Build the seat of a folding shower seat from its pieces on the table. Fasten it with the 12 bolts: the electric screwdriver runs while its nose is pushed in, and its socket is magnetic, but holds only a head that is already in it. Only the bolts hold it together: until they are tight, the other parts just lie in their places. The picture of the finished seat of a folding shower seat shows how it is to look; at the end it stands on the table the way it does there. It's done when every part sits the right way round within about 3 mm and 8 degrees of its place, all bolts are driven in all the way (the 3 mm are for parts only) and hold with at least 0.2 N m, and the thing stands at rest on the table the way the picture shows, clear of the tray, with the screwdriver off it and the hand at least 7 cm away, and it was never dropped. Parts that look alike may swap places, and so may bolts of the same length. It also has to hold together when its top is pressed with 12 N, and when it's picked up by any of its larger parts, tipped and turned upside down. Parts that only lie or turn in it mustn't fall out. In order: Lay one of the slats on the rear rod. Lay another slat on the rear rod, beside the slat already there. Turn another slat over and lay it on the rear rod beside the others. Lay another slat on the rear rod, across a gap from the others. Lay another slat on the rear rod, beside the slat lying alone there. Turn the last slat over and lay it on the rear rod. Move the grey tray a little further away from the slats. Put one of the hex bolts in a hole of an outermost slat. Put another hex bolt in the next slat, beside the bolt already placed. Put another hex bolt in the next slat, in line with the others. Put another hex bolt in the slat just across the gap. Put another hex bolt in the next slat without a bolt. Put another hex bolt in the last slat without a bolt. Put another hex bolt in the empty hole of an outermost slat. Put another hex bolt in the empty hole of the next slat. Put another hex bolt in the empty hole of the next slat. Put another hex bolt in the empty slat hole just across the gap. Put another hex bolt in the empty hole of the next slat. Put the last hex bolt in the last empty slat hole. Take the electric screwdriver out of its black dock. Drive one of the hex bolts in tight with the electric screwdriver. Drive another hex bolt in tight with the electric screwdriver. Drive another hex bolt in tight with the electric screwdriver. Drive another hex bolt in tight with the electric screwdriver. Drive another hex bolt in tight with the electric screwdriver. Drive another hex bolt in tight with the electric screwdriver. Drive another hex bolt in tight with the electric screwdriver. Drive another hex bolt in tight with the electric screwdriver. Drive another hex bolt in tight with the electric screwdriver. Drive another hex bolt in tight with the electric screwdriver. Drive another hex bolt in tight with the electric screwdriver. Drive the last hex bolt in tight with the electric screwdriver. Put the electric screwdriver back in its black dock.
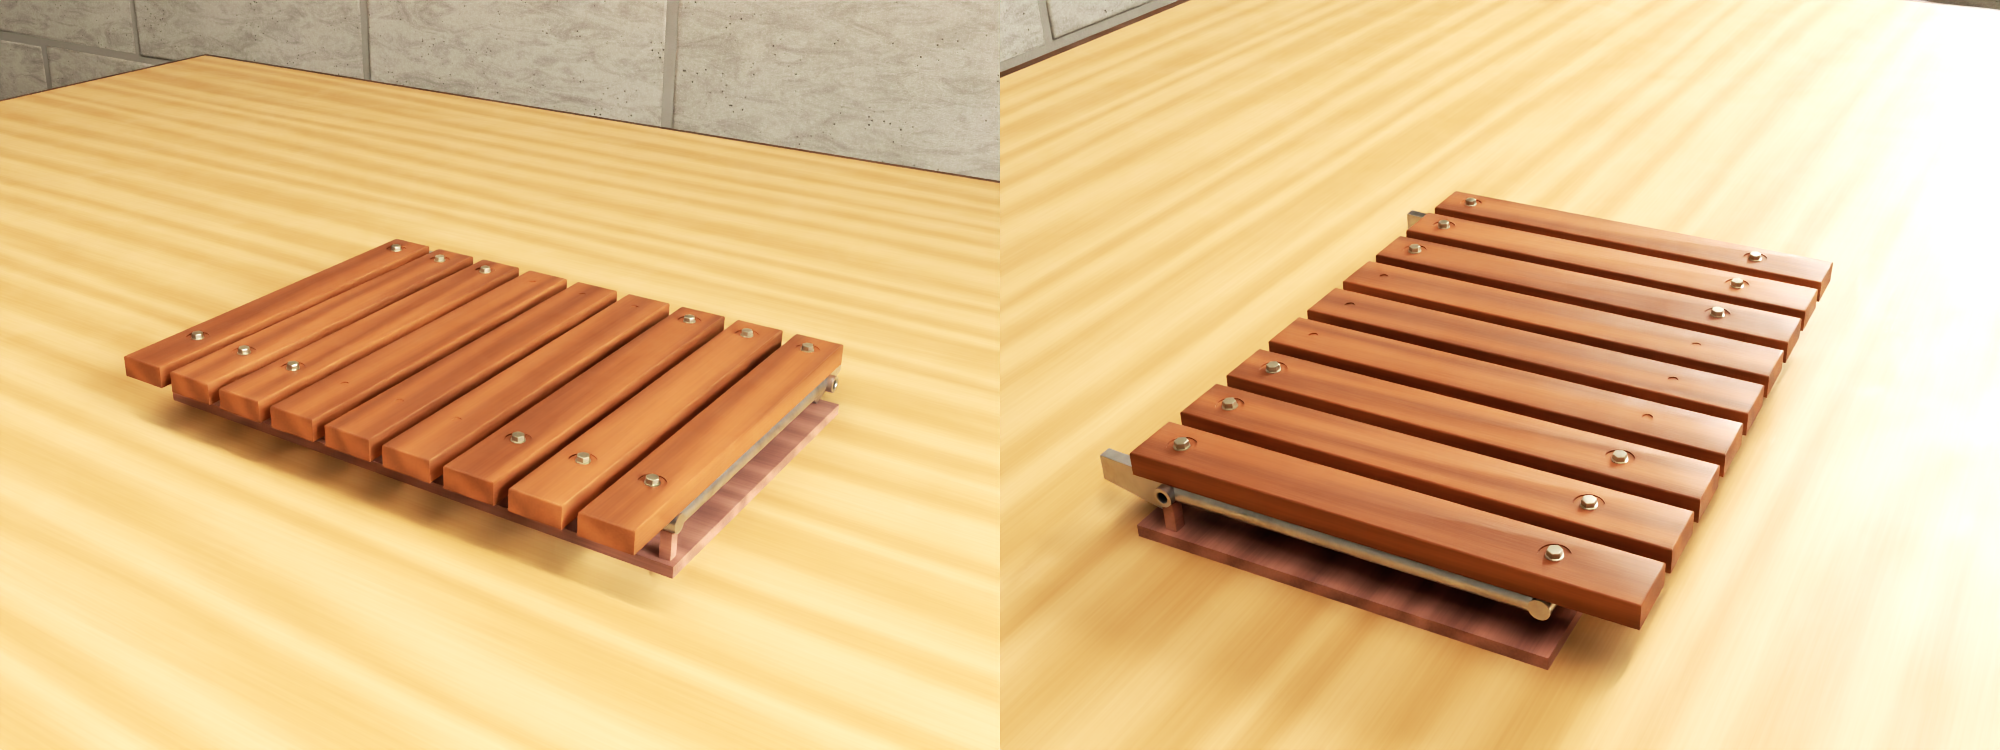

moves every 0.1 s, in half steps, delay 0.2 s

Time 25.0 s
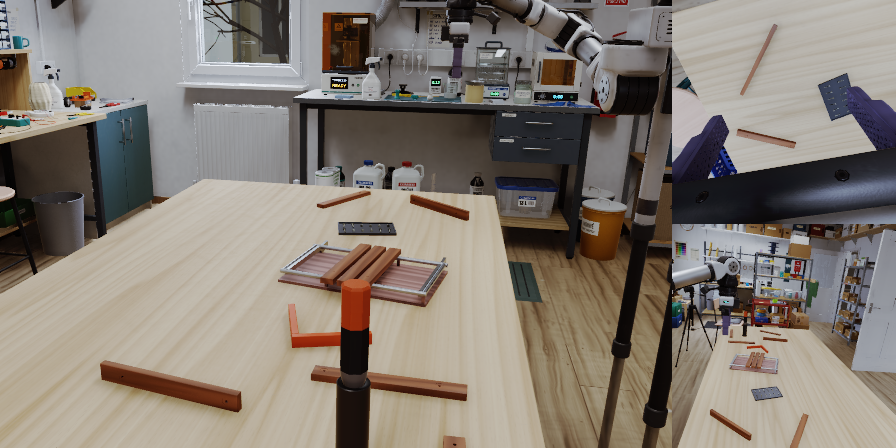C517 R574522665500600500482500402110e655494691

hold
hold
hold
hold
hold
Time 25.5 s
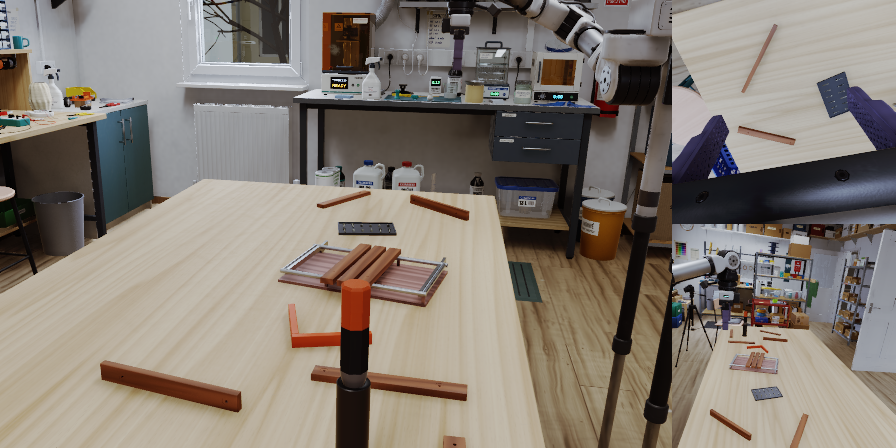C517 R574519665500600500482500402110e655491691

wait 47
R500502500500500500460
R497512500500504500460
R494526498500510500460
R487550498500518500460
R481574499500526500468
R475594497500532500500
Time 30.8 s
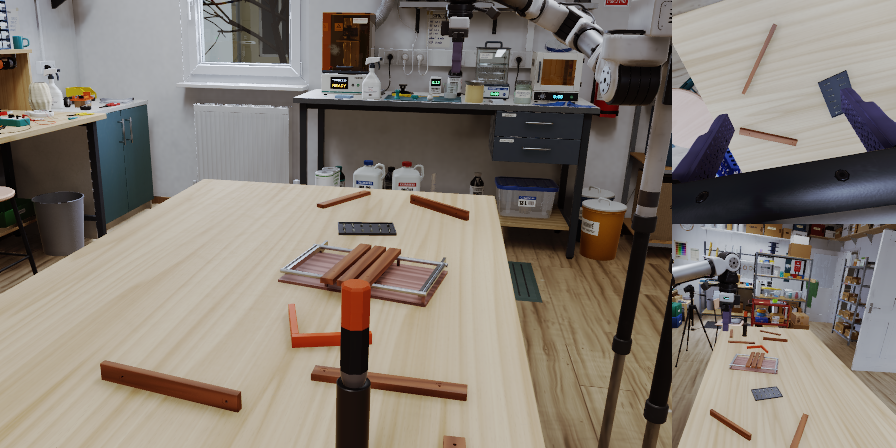C517 R572525664500600500475500403077e654493692

R472606494500534500500
R472608494500536500500
R472606497499536502500
R474604498500536503500
R475604497502534501500
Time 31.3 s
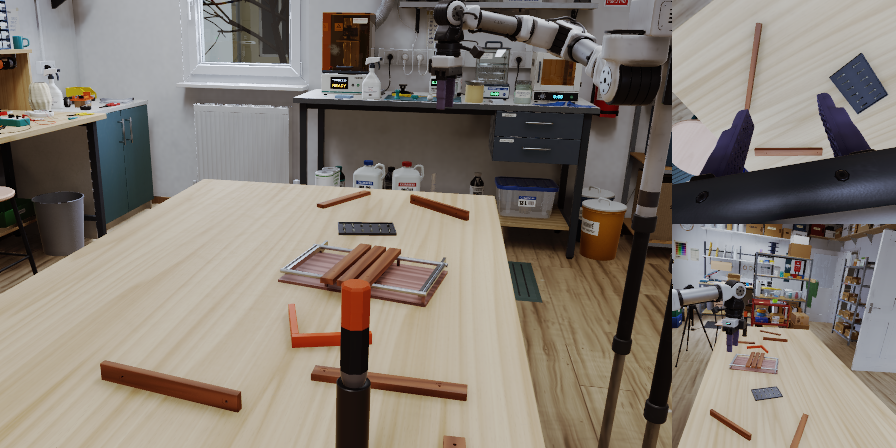C517 R565552663500600499445500416059e650504694

R476604495500530500500
R476604495500526500500
R484604498500520500500
R490602500499516502500
R492596504500514503500
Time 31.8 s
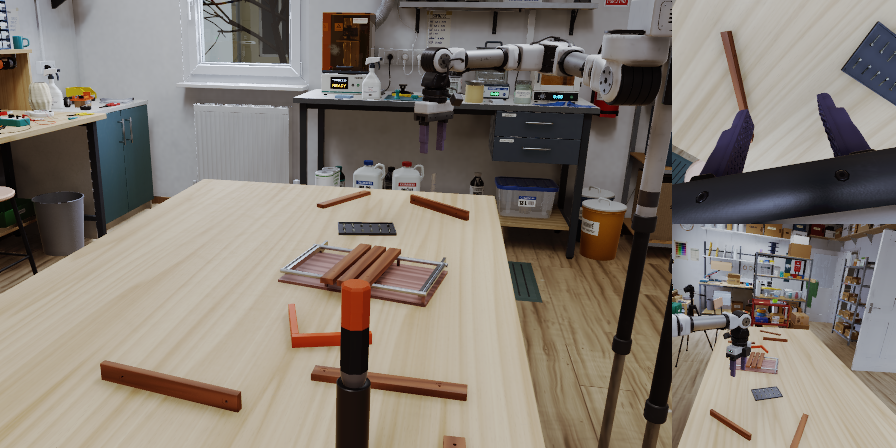C517 R559578662501600500426500432059e643516695

R489588505502512501500
R493564502500508500500
R497540500500504500500
R500518503
hold
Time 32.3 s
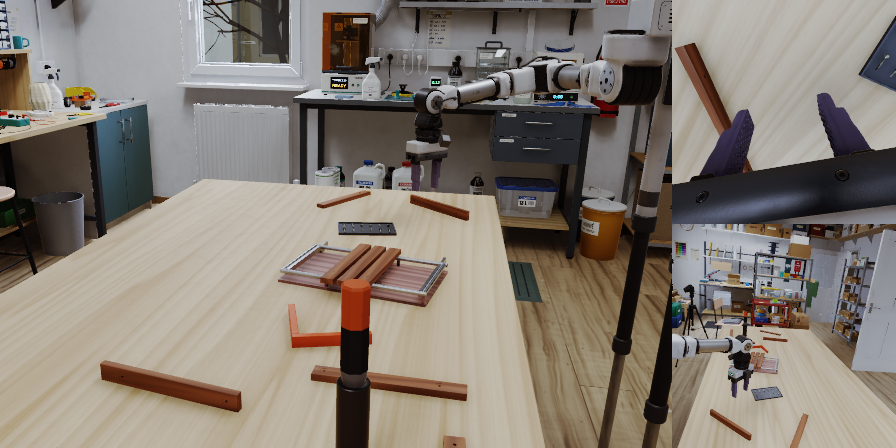C517 R557600663500600499419500441059e641526694

hold
hold
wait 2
R500500500500502500500
hold
hold
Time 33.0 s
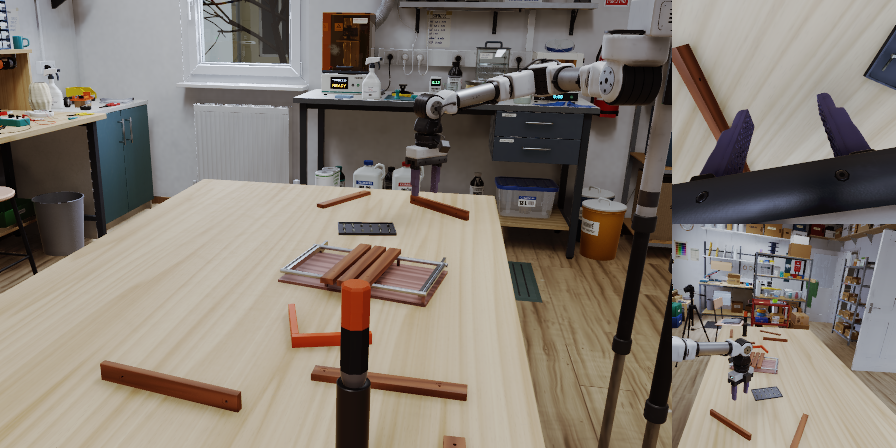C517 R557602663500600500419500441059e641526694

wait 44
R503500502500500500460
R510504510
R521508525
R537514542
R548520553
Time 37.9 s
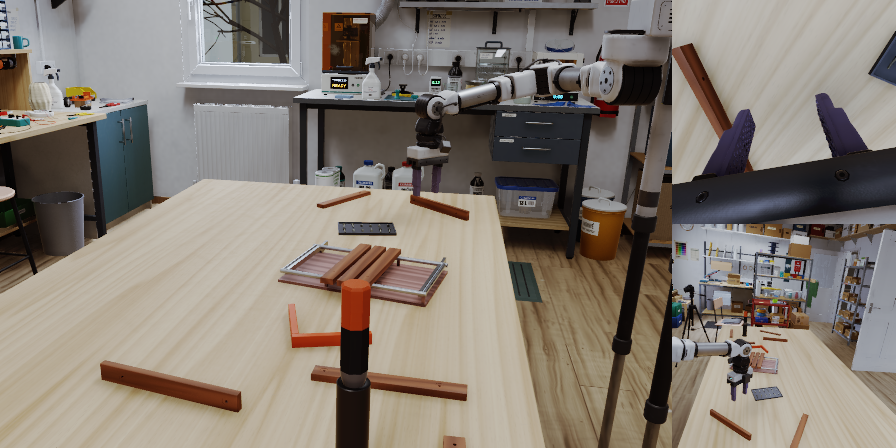C517 R561603667500600500419500442035e644526695

R555524560500498500500
R553524556
R545524543
R532526528
R517526515
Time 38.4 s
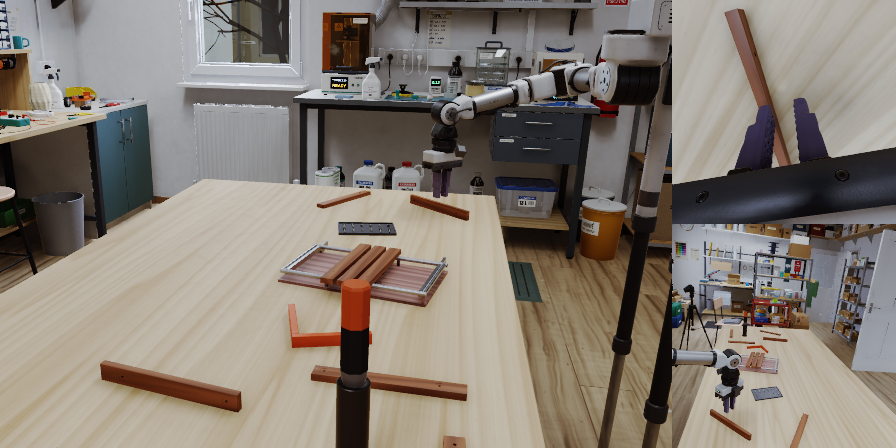C517 R573609680500600499419500441019e659527696

R506526505
R498522499
R495516496e497518498
R492510494
R490506493
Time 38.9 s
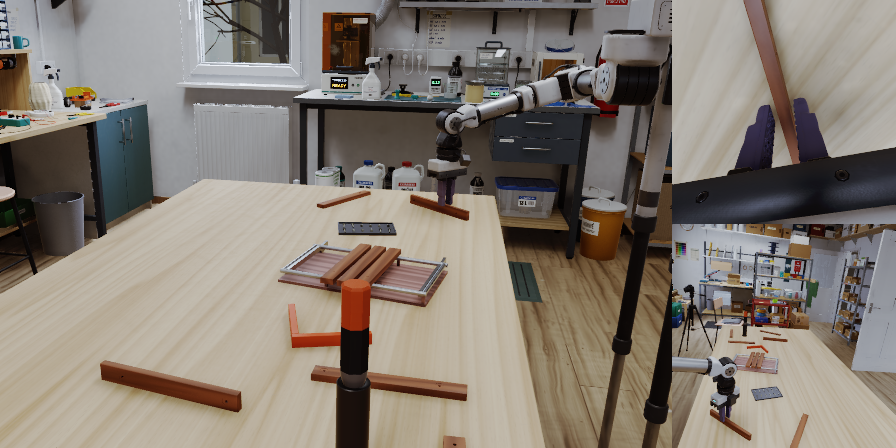C517 R575615681500600500419500441019e660531696

R490504490
R490500493
R494500495
R497500498500500500526
hold
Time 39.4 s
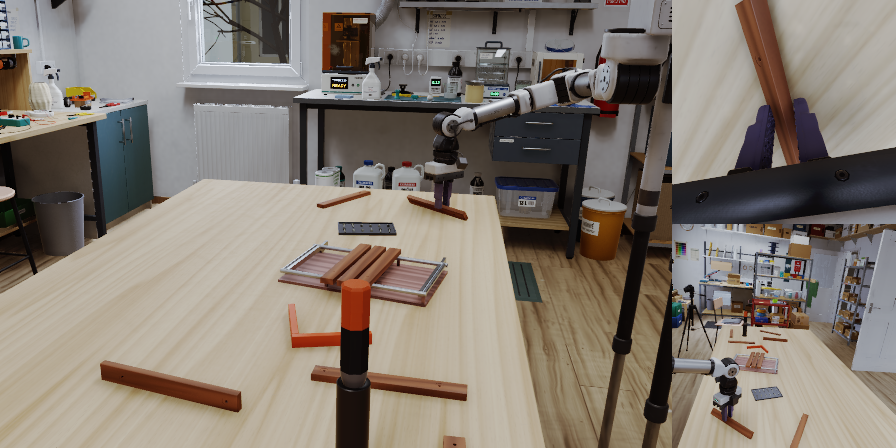C517 R572616679500600500419500441019e658532695

hold
hold
hold
hold
hold
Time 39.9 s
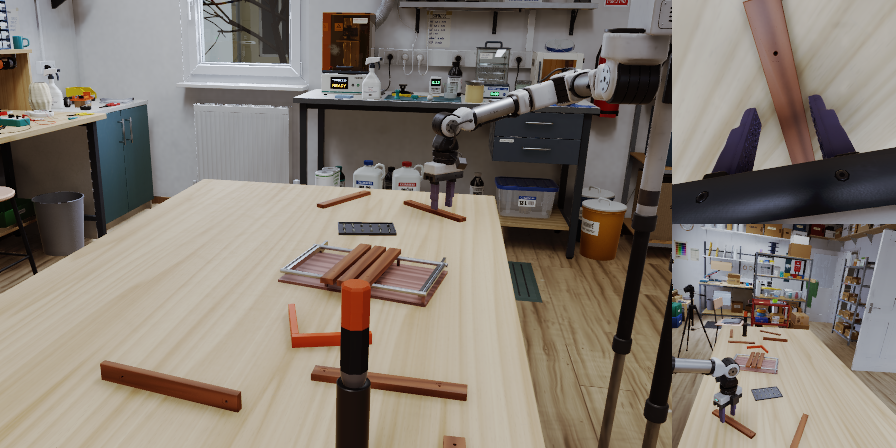C517 R572616679500600500419500441045e658532695

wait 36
R500502500
R500504500
R498508499
R497512498
R495512496
R497512498
R497510498
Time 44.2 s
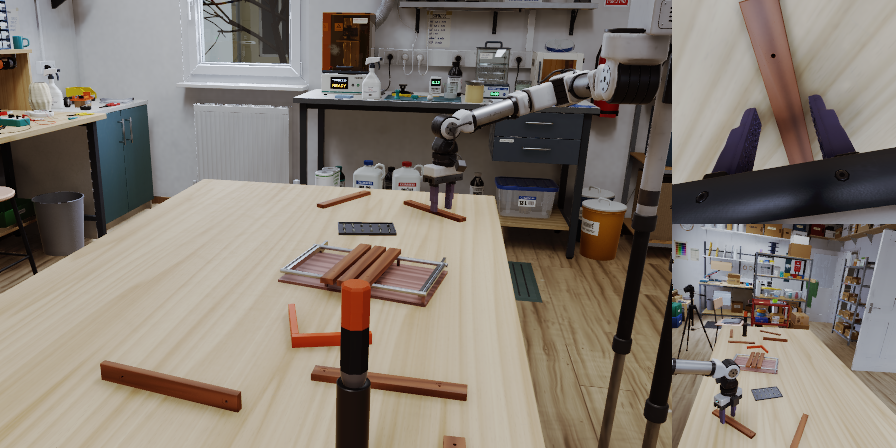C517 R572618679500600500419500441045e657533695

hold
R498502499
R500500500500500500460
R500500500500498500460
R500500500500500500460
hold
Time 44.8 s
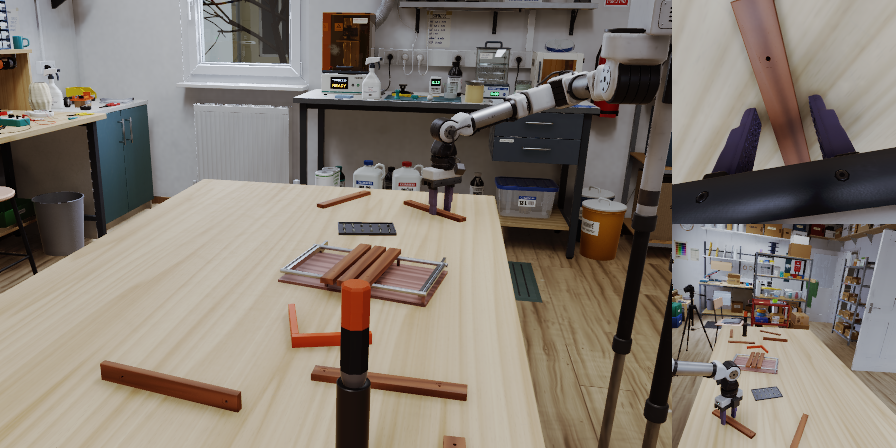C517 R571619679500600500420500441045e656534695

R500500500500500500466
hold
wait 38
R500496500
R500488500
R500474500
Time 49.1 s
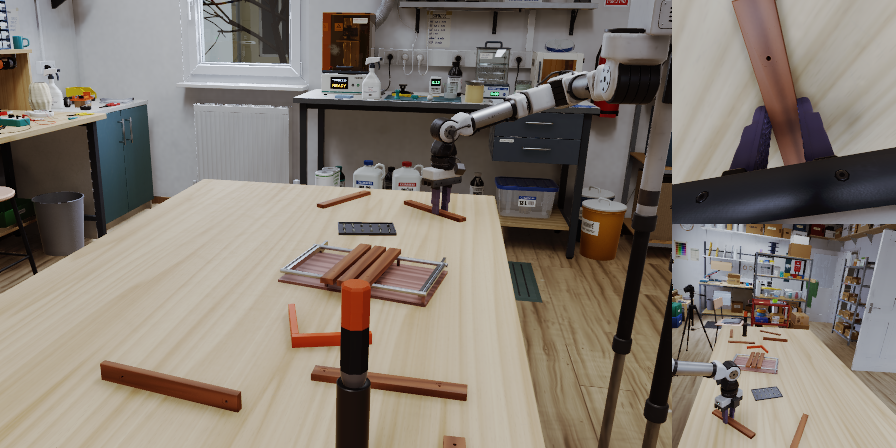C517 R571619679500600500419500441025e656534695

R500458500
R502444501
R503438500
R503442500
R500456500
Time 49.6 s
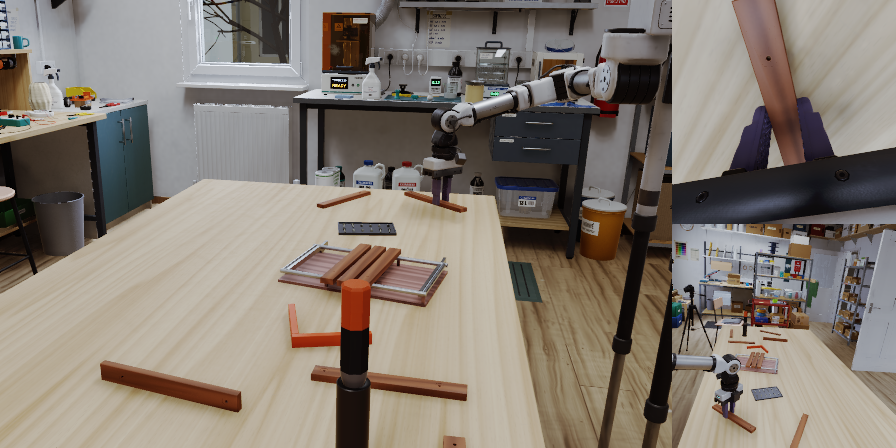C517 R571607679500600500420500441025e658527696

R498476499
R497490500
hold
hold
hold
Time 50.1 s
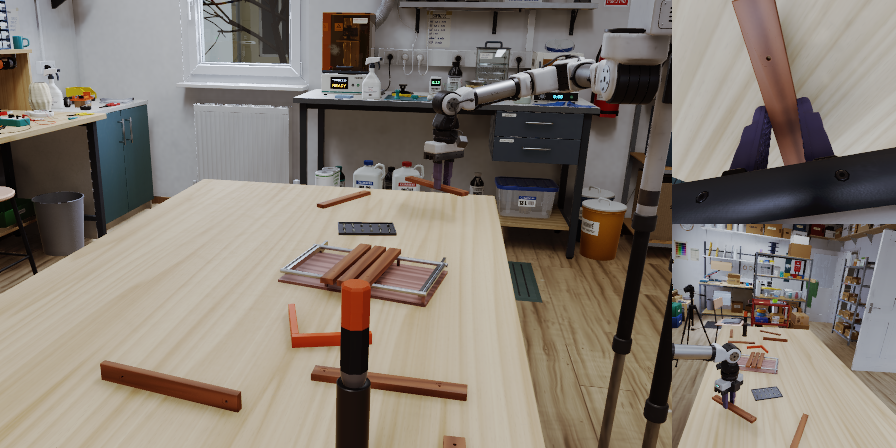C517 R571601679500600500420500441025e658523696

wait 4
B507500500
B521501500
B537501500
B548502500
B551502501
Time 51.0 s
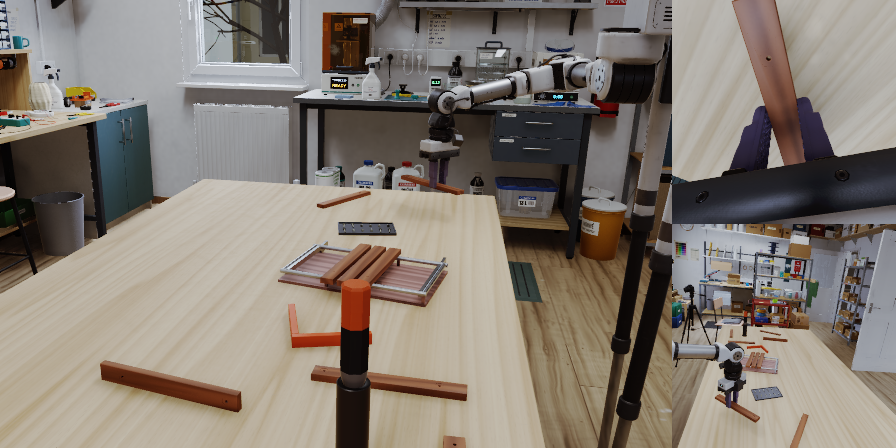C517 R564601680500600500419500441025e650523697

B546502501
R503498500 B534501500
B517500499
hold
R504496501500500503500
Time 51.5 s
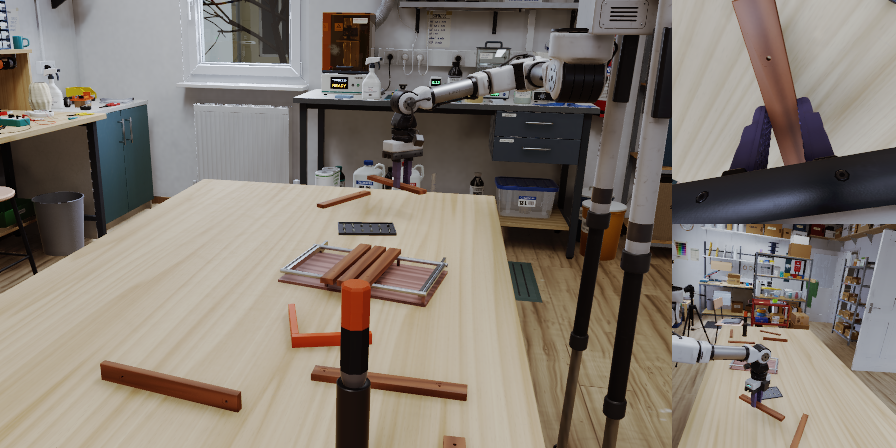C517 R542601683501600500420500441025e629523700

hold
hold
hold
hold
hold
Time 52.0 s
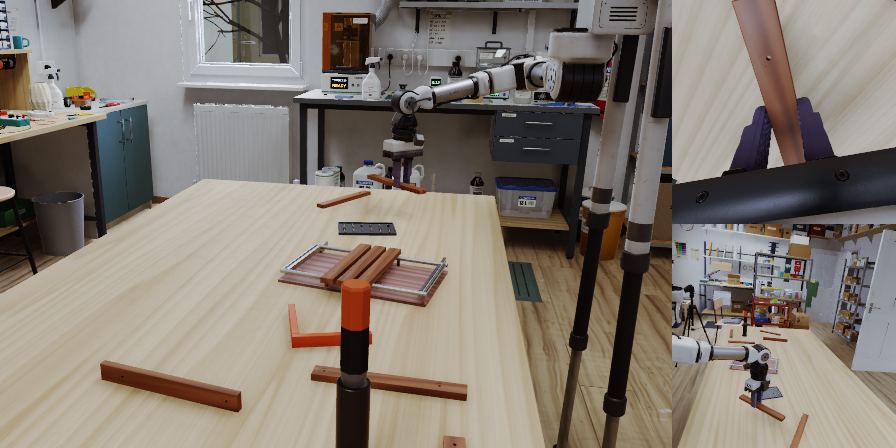C517 R543601683499600500420499441025e631523700

hold
hold
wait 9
R498500496
R495500484500504500500
R488500466500508500500
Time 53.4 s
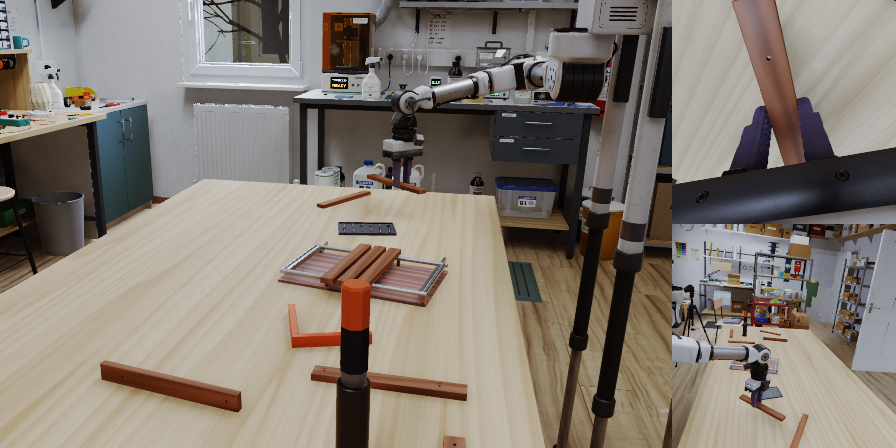C517 R543601683499600500420499441025e630523700

R477500443500512500500
R469500423500516500500
R465502412500520500500
R462502406500522500500
R460500402500522500500e425518485
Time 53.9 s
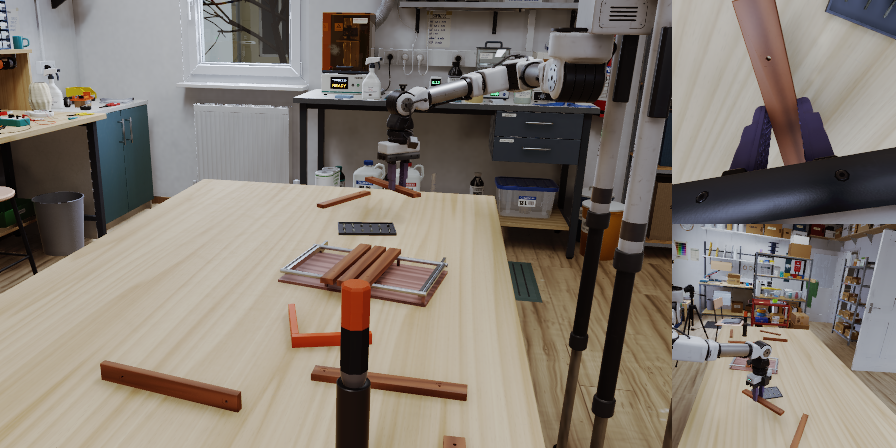C517 R537601666500600500413500451025e619524699

R462498400499522502500
R462498403499522502500
R460498406500522500500
R461500404500522500500
R465498402500522500500e422516461
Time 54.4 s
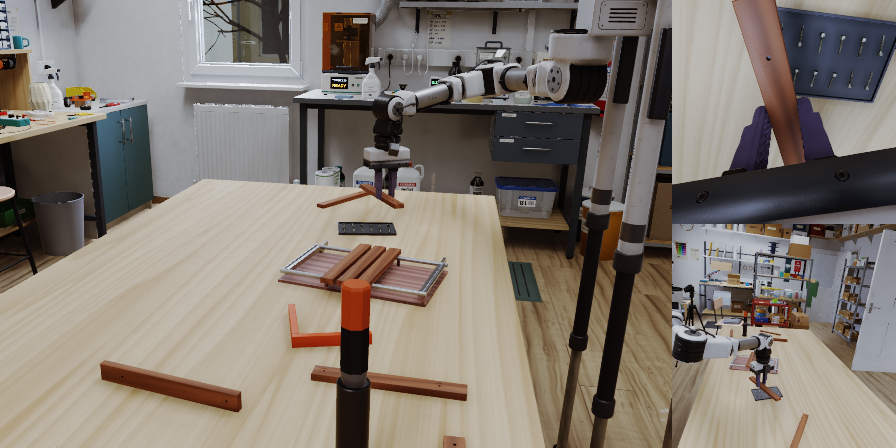C517 R527601643500600500405500469025e598528694

R465498405499522502500
R462498406499522502500
R459500403500522500500
R460500402500520500500
R461500404499520502500
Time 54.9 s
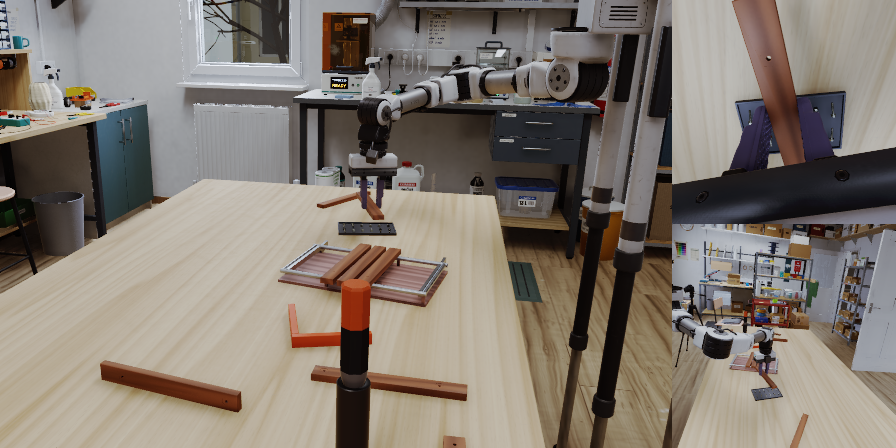C517 R517601617500600500401500489025e576531681

R461500404499522502500
R461502404500522500500e438514425
R464502404500522500500
R466498404499522502500
R468496402499522502500
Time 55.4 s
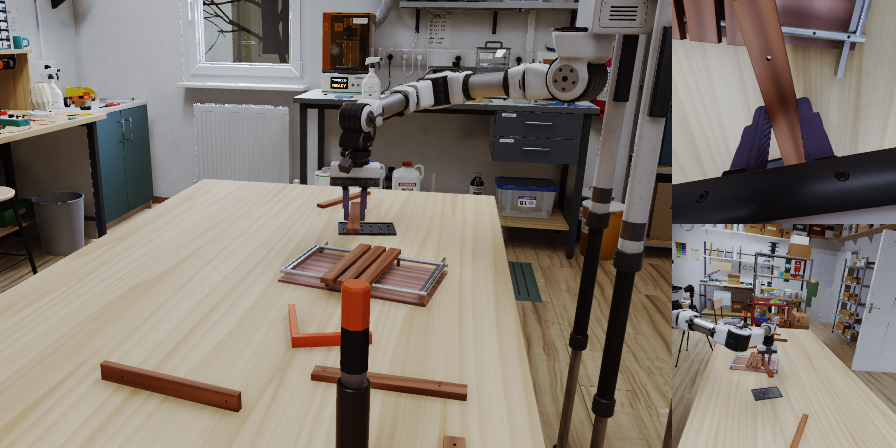C517 R505601588501600500401501512025e558534661

R464496400499522502500
R460498402499520502500
R460502409499520502500
R465510422500518500500
R475518442500512500500
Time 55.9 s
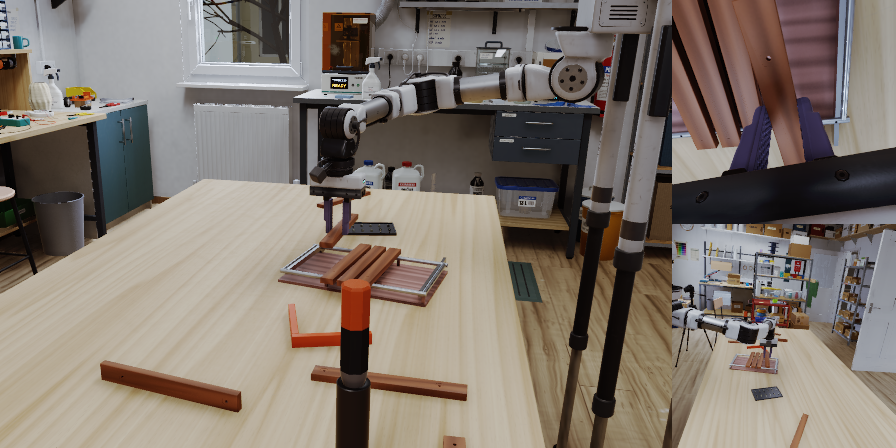C517 R496601564501600499404501530025e546534637

R487522463500506503500
R495524484
R501520496
R502516501
R500512503
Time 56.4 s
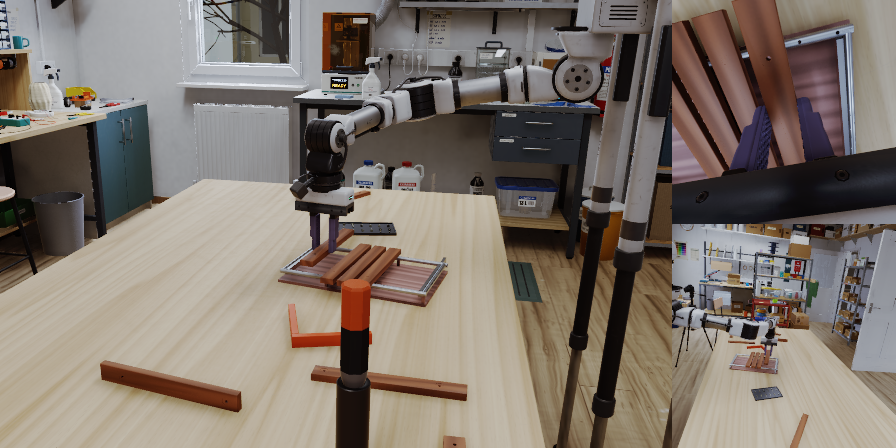C517 R492606553500600500407500537025e544536626

hold
R500500500500502500500
hold
hold
R500500500
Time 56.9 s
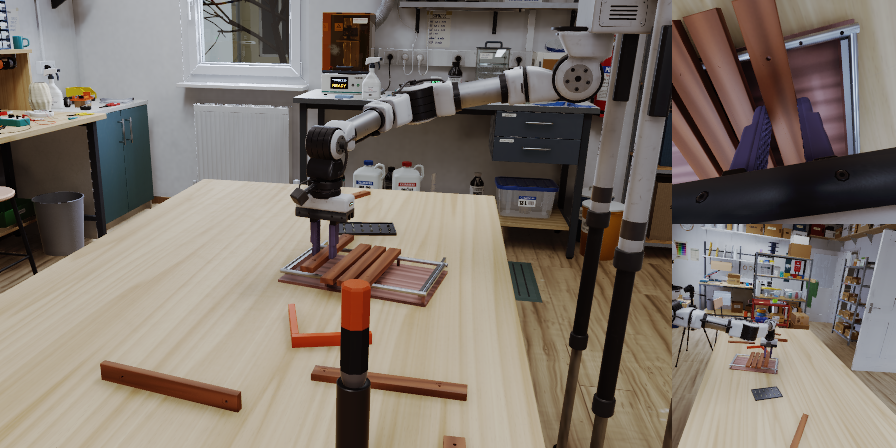C517 R492608553500600500407500538025e544537626

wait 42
R497502500
R497506500
R497508500501498498500
R497508500
R498508499
R500510500
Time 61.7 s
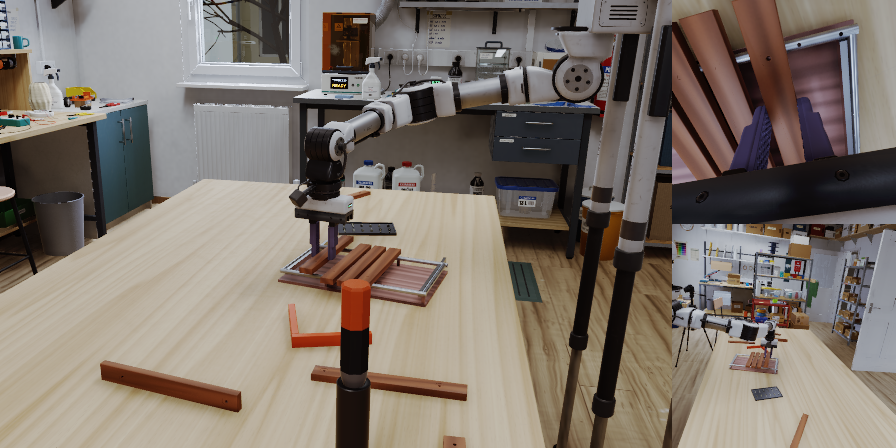C517 R491609553501600500407500537025e544538625

R500510500
R499508502
R500506500
R499504502
R499504502
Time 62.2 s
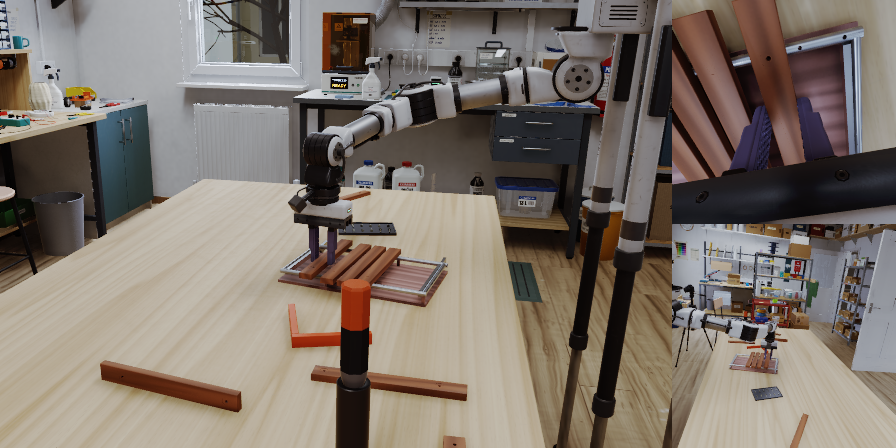C517 R491612553501600500407500537025e544539625

R499504502
hold
R500504500
hold
hold
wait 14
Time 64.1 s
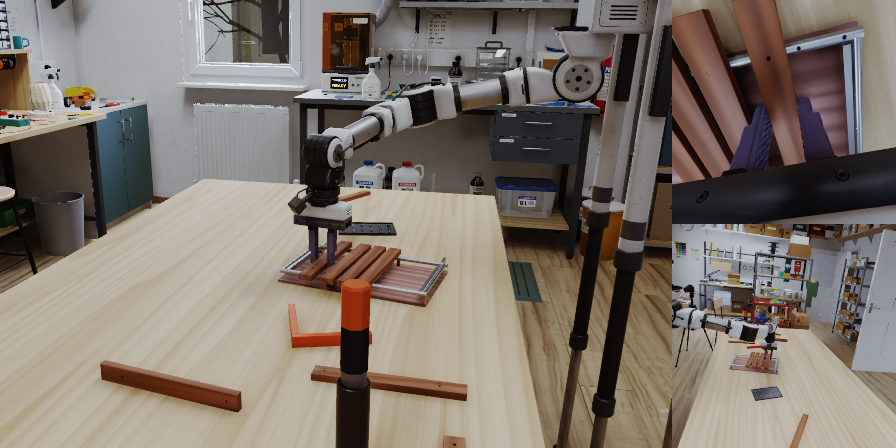C517 R491612553500600500407500537025e544539625

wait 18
R499504502500500500514
R499504502500500500509
hold
hold
hold
hold
R501498498
R501494498
R501488498e500502503
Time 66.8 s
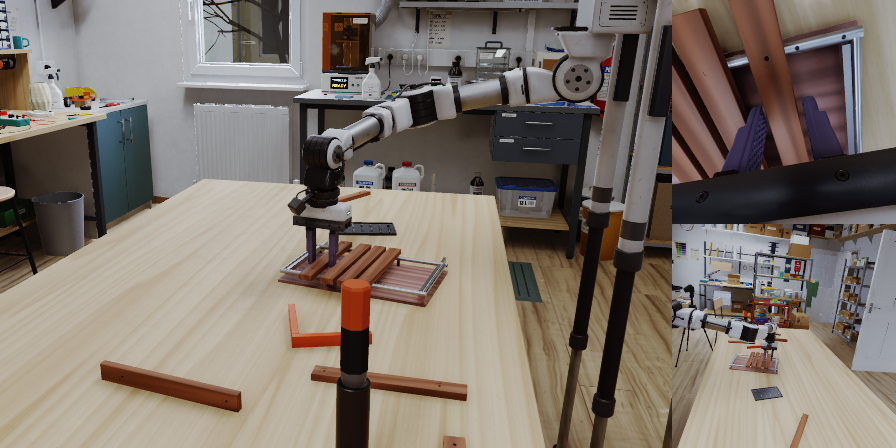C517 R491613553500600500407500537034e544539625

R503480500500502500500
R503478502500506500500
R499482504500516500500
R496490505500526500540
R497496508500534500540
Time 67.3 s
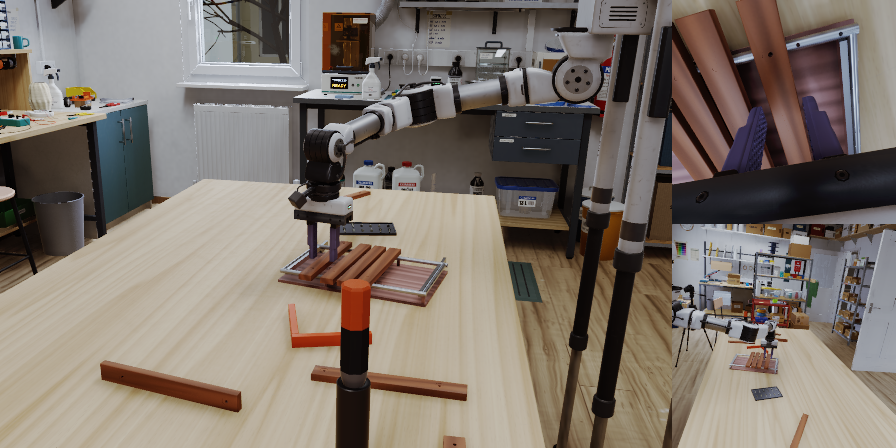C517 R491608554500600500409500542034e544538626

R496500509500536500540
R497500510500538500540
R499500509500538500539
R497500508500538500500
R495500506500536500500
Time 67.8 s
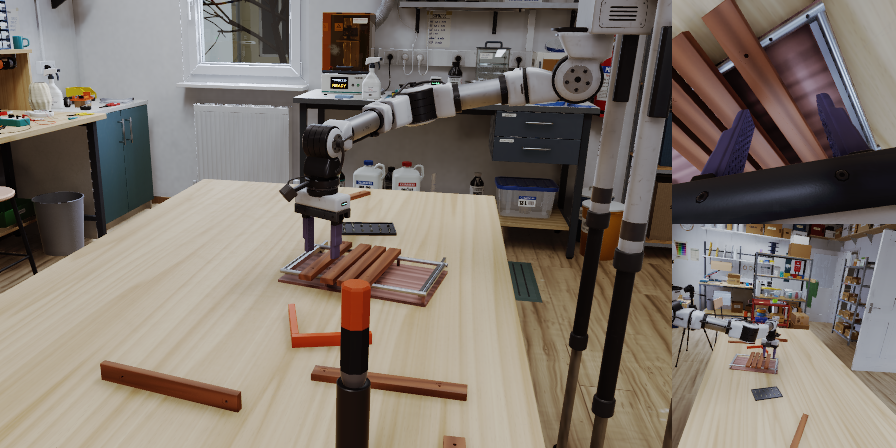C517 R490608556500600500429500570080e545538628

R497500508500536500500
R497500508500538500500
R497500508500538500500
R497500508500536500500
R497500508500536500500
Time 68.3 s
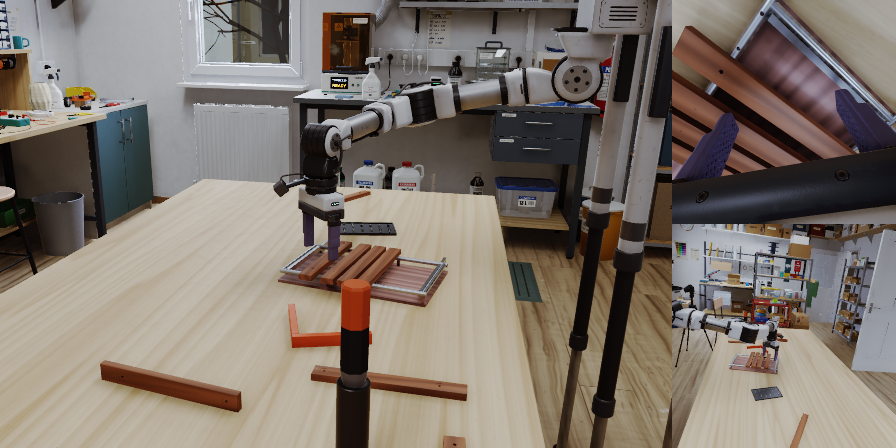C517 R489607558500600500454500589090e545539629

R499500509500536500500
R499500509500538500500
R498500506500538500500
R495500506500536500500
R494498508500536500500
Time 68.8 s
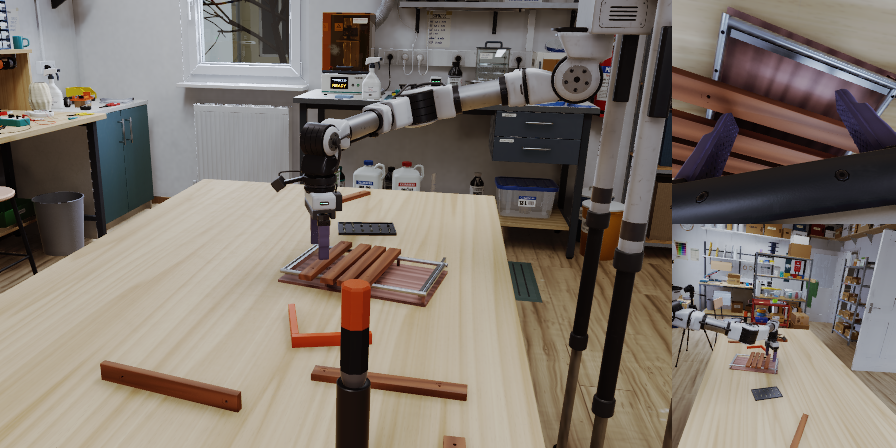C517 R489607560500600500491501600090e546540630

R497498508500538500500
R500500507500538500500
R497502508500536500500
R497504508500532500500e503512502
R498508506500524500500
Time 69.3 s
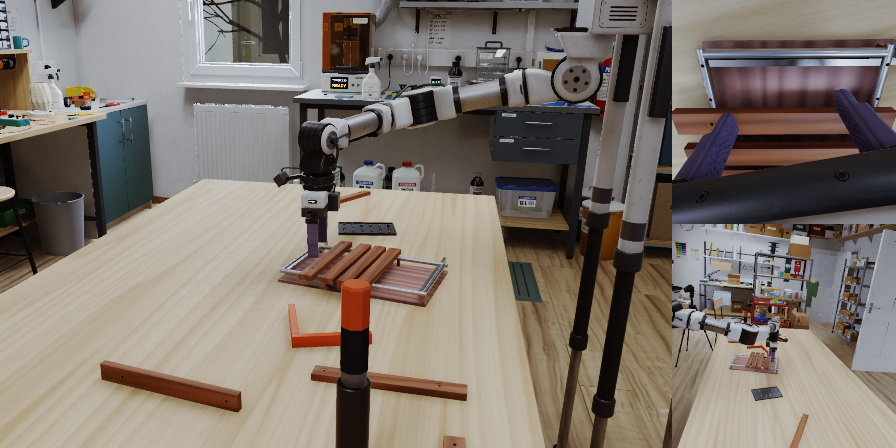C517 R488607562500600499523501597090e546541631

R499512504500514500500
R499514502
R500516500
R500514500
R502510501
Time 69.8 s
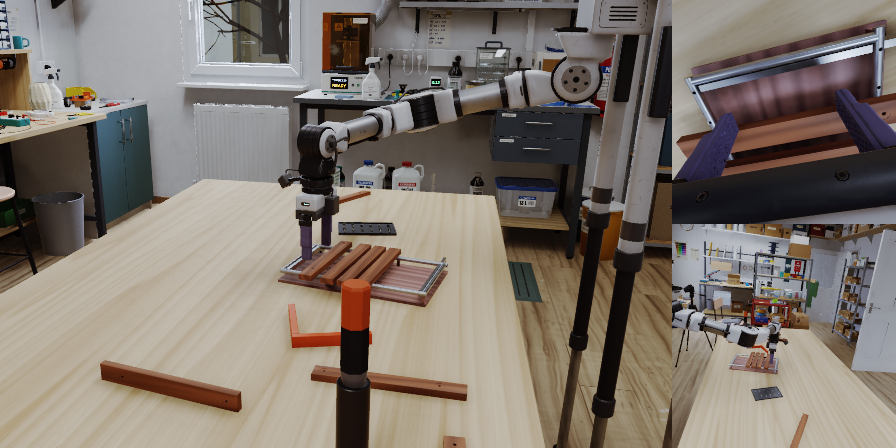C517 R487611563500600499537501593090e547543631

hold
hold
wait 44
R501500498
R505500496
R508500496
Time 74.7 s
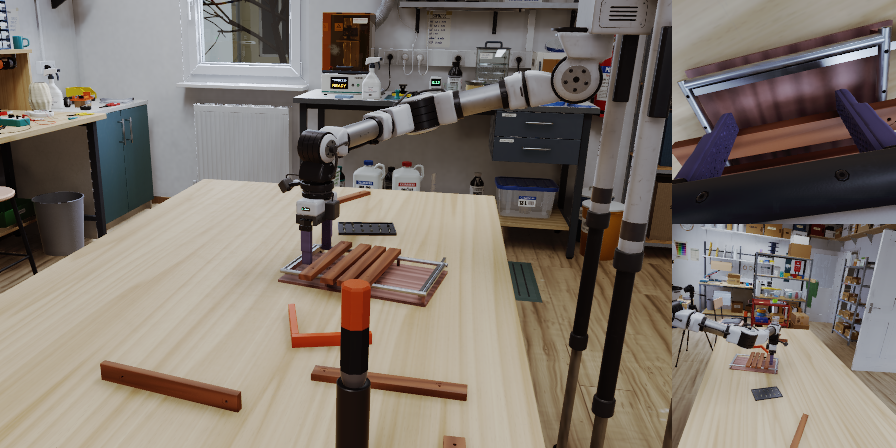C517 R488612563500600499537501593090e547544632

R510500497
R510500497
R508500499
R507500498
R504502498
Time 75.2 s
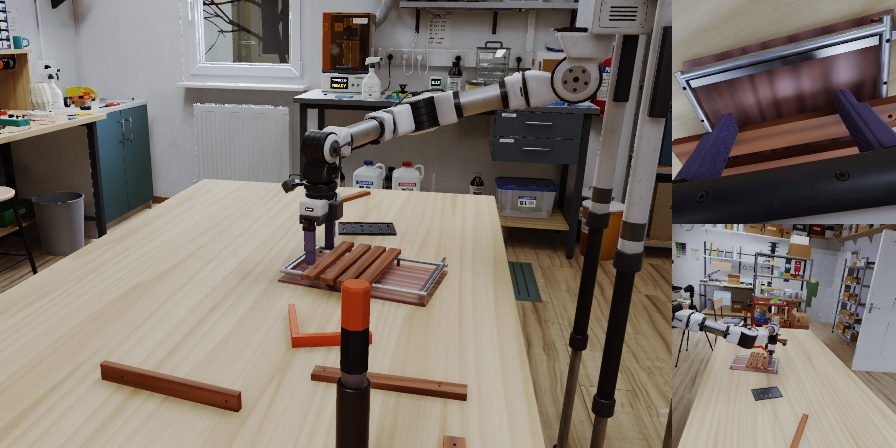C517 R490612562500600499537501593090e547544632

R504502498
R503500500
hold
hold
hold
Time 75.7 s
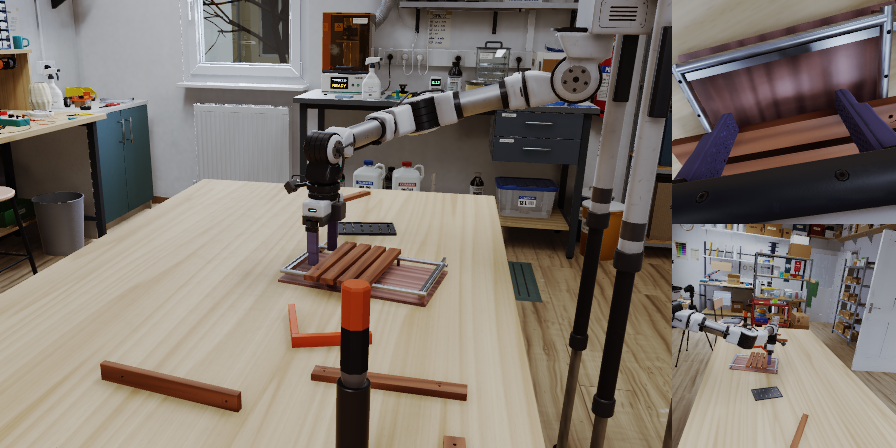C517 R491612562500600499537500593090e547544633

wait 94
R500498500
R500496500
R498486499
R499474502500502500500
R499464512500504500500
R500460527500510500470
R505466551500516500500
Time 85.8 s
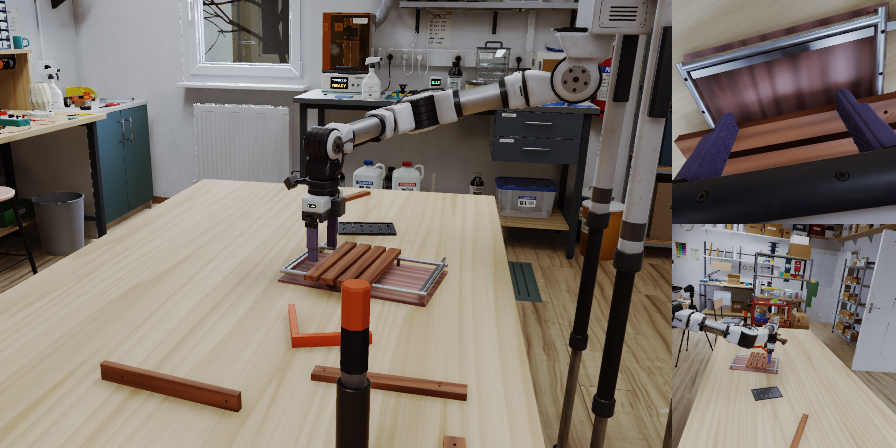C517 R491607563500600499539500592090e547542634

R508478578500524497500
R510486594500530497500
R512488603498534499500
R515490605500534500500
R519492606501534498500e547508574
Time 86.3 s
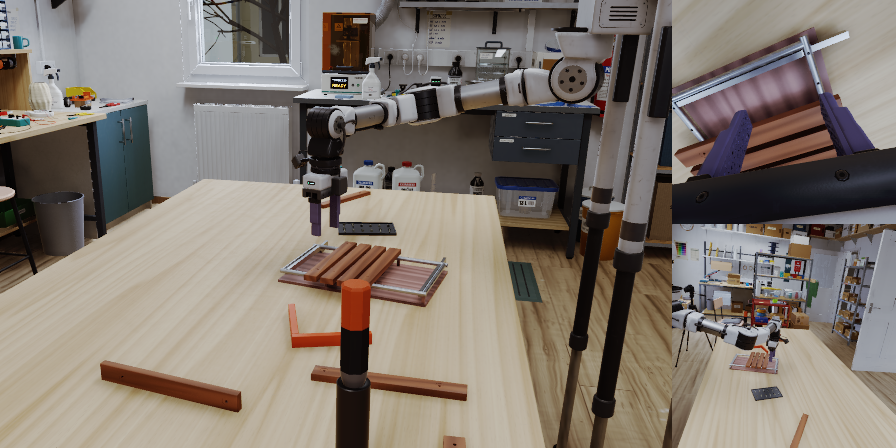C517 R493601581501600499556500583060e554540651

R518494605500534497500
R516496603500534497500
R516496603498534499500
R516494603498534499500
R513492604500536500500
